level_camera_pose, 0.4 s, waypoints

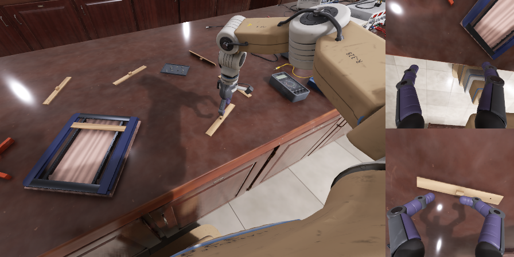R 136 500 522, 6 100 5, -43 7 -90, 46, tips 0 -37 137, 0 25 131. L -509 283 89, 0 100 0, 79 0 62, 126, tips 0 75 146, 0 -74 147. Base. Head -28 50. Camera 542, 0 77 64, 100 0 0
R534625381506600505457507410046t500500500i500500500 L373571272500600500579500562126t500500500i500500500 B500500500 E500500

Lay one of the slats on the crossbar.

R532626378501600500443500418032t500512493i500498500
